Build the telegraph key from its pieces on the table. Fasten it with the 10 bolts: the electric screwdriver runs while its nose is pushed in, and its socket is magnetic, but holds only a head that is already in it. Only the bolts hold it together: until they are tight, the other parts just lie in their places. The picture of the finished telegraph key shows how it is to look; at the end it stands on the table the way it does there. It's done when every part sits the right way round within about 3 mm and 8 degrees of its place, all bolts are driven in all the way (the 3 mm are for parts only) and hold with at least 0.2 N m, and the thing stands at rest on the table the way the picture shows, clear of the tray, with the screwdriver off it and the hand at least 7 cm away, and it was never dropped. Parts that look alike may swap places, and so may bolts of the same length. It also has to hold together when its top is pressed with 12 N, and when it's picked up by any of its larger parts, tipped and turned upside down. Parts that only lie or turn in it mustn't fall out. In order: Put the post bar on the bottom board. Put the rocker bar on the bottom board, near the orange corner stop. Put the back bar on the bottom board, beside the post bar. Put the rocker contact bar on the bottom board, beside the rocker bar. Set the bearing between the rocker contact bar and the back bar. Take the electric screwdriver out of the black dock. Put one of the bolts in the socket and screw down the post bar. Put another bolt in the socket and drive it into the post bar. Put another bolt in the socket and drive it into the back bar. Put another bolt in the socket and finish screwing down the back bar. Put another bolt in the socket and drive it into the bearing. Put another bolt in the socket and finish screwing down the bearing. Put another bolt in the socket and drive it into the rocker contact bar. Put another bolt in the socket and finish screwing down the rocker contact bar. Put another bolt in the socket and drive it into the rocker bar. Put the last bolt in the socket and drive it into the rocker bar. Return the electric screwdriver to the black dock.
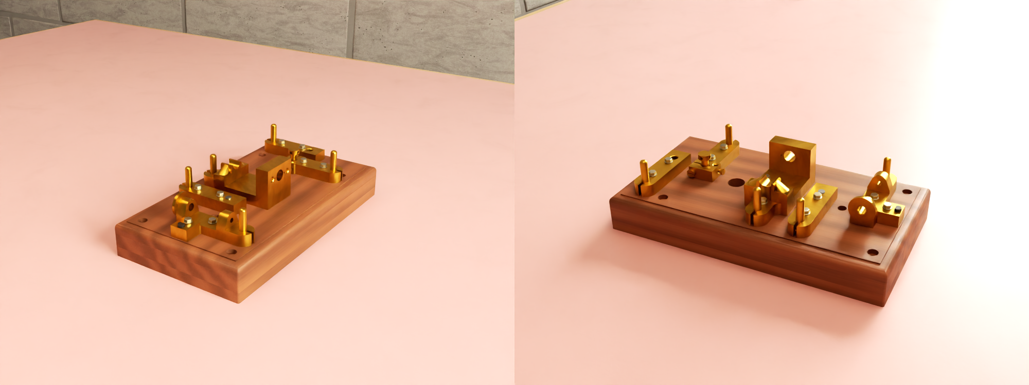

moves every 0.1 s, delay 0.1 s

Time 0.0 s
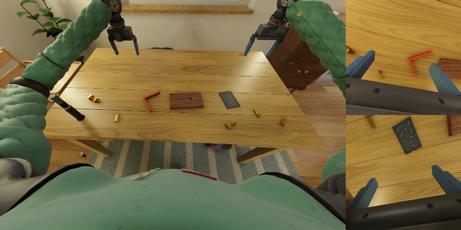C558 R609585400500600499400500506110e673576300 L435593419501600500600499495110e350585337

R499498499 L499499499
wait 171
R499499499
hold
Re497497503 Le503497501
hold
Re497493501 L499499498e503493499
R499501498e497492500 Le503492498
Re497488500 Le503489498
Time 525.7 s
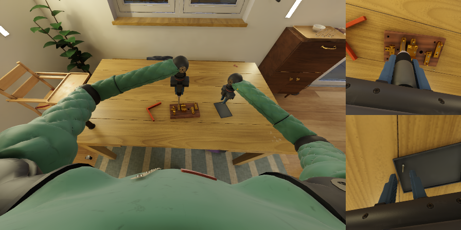C558 R602682400500600500518500402026e655626286 L511645390502600501600498495031e390608352

L499499502
L500499501
L501499500
L501499499
hold
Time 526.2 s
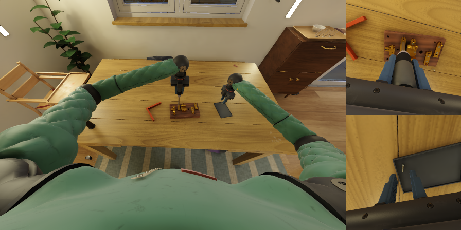C558 R602682400500600500518500402026e655626286 L511645390501600500600499495031e391608353

L499499498
hold
hold
L499499499
hold
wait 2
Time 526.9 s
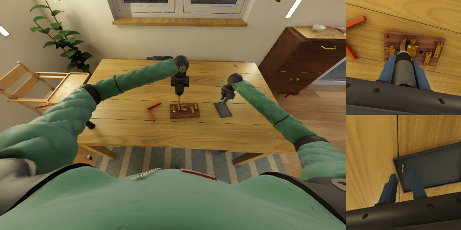C558 R602682400500600500518500402026e655626286 L511645390502600501600498495031e391608352

L499501499
hold
L499502499
L499502499
L499502499
hold
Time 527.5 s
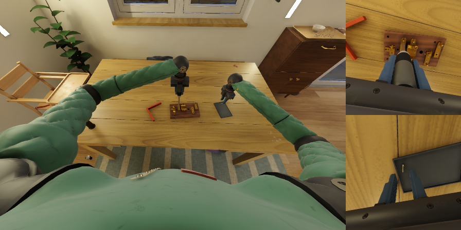C558 R602682400500600500518500402026e655626286 L511646390502600501600498495031e391609352

L499502499
hold
L499502499
L499502499
hold
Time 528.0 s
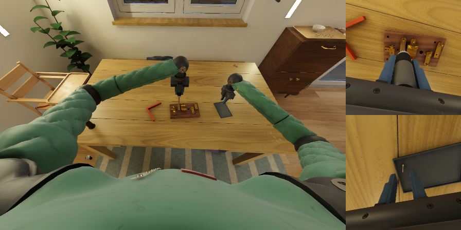C558 R602682400500600500518500402026e655626286 L511646390502600501600498495031e391609352

L499503499
hold
hold
hold
hold
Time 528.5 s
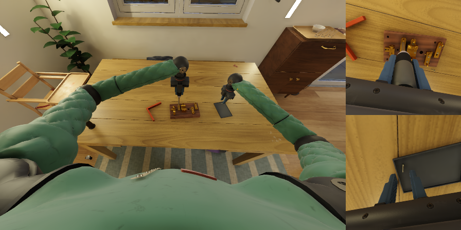C558 R602682400500600500518500402026e655626286 L511647390502600501600498495031e391609352

hold
hold
Le513532487
hold
hold
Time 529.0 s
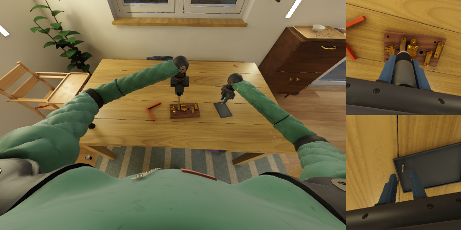C558 R601682400500600500518500402026e655626286 L511646390502600501600498495031e393616349

L499501499
hold
L499502499
hold
L499503499
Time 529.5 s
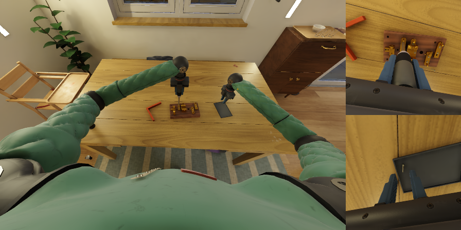C558 R602682400500600500518500402026e655626286 L511646390502600501600498495031e393616349

hold
hold
hold
hold
hold
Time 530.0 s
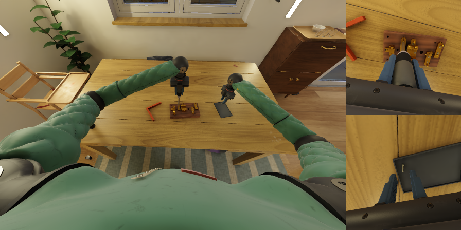C558 R602682400500600500518500402026e655626286 L511647390502600501600498495031e393616349

L499503499
hold
R499498499500500500486
R501499499
R503501499
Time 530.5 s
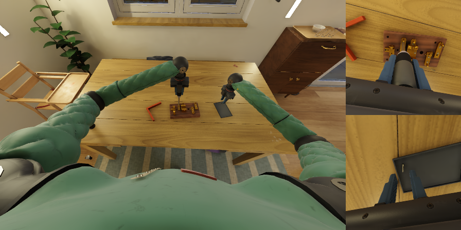C558 R602682400500600500518500402012e655626286 L511647390502600501600498495031e393616349

R504502499
R504502499500501500500
R504502500 L499503499
R503502499
R503502499
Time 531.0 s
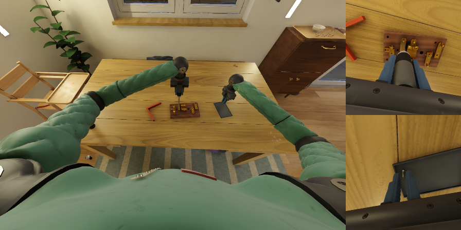C558 R604684400499600499517500401012e655626285 L511647390502600500600498495031e393617349

R504502499501501499500
R504502500
R502503499
R500504499
R499504499
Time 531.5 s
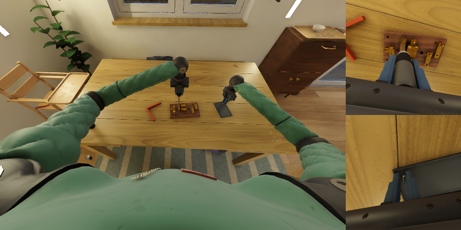C558 R606687400500600500516500401012e655626285 L511647390502600500600498495031e393617349

R499503499 L499503499
R499503499
R499503499
R499502499
R499501499
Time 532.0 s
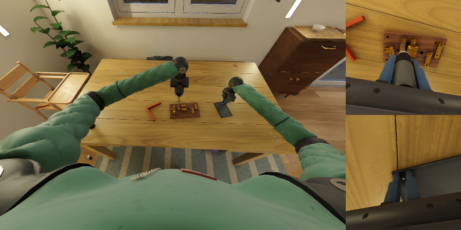C558 R606689400500600500516500401012e655627284 L511647391502600501600498495031e393617349

R499498499
hold
hold
hold
hold
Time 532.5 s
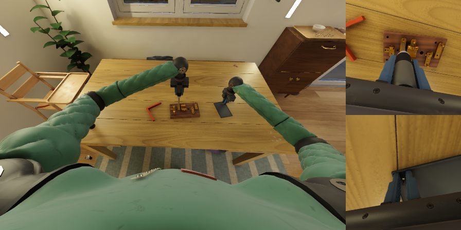C558 R606689400500600500516500401012e655627284 L511647390502600500600498495031e393617348

hold
R499498499500500500488
L499503499
hold
hold
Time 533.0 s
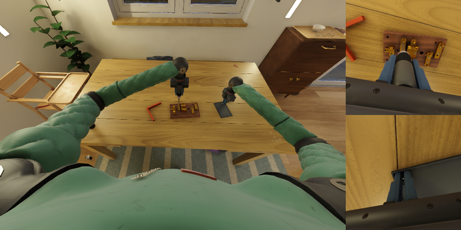C558 R606689400500600500516500401006e655627284 L511648390502600500600498496031e393617348

hold
hold
L499503499
hold
hold
hold
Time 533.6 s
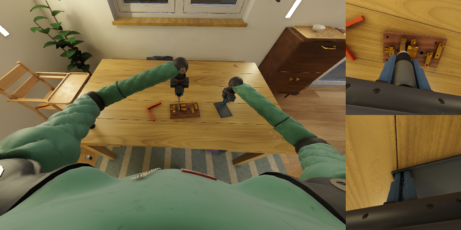C558 R606689400500600500516500401006e655627284 L511648391502600500600498495031e393617348

hold
R499498498
R499497496
R498497496
R498498498500500500514
R499499499500500500505
hold
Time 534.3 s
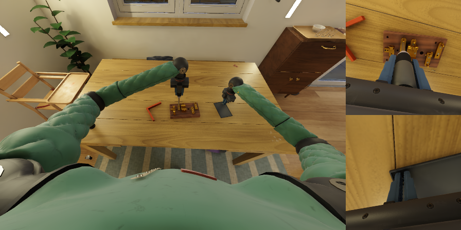C558 R605688399500600500516500401014e655627284 L511648391502600500600498495031e393617348

hold
R499499499
R496499499
R492498498
R490497498
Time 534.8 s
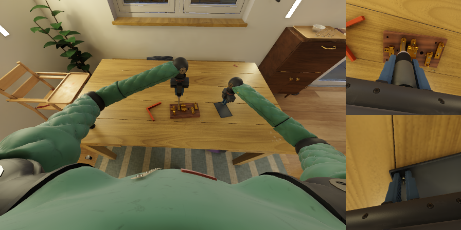C558 R604689399500600500516500401011e655627284 L511648391502600500600498495031e393617348

R490498498
R493499499
R497500499
hold
R499499499500500500489
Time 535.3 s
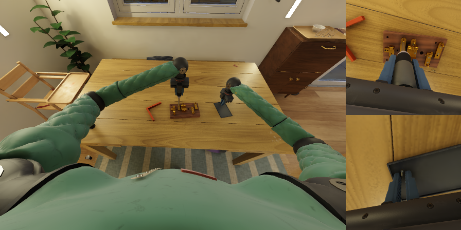C558 R601689399500600500516500401011e654628285 L511648391502600500600498495031e393617348

hold
hold
hold
R500499499
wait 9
R499497499 L499501499
R499491500 L499497499e501494505
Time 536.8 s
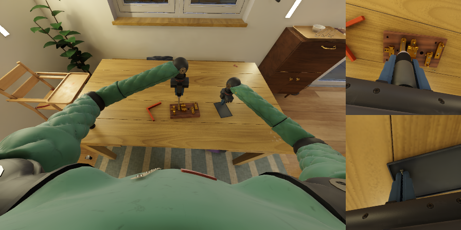C558 R601689399500600500516500401002e654628285 L511648391502600500600498495031e393617348

R498484499500497499500 L499493499e498485509
R496479495501488498500 L499488499500500499500e498481510
R493478489502477496500 L501479496500500498500
R490480483503466493500 L505466491501500494500
R488483479505458491500 L513464482500500487500
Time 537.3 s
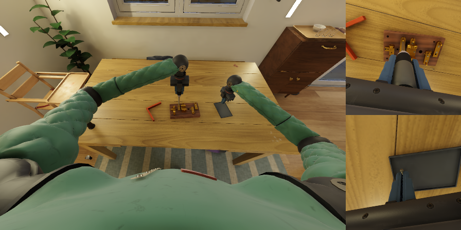C558 R599680394506600504547500412002e659622283 L512639388506600501600494495031e391610351

R486485479507455492500 L524474469499500476500
R485485481508454493500 L532483459499500467500e486536470
R484486482509454495500 L535485454499500464500
R483487483509454497500 L534486457498500466500
R483489482510455498500 L531493465499500472500
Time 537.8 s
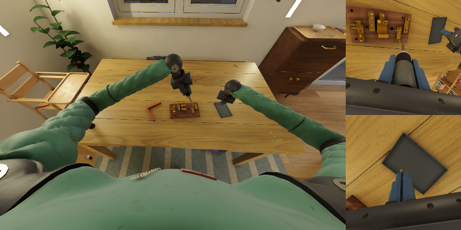C558 R592672386506596526597500478002e670610276 L528629369557582498582443496031e384628336

R483489482511455500500 L526500476499500480500
R482490480510454502500 L521507487499500489500
R481490479510454504500 L514508495500500495500
R480491479509456506500 L505504499
R480491478507457507500e512477490 L500500499
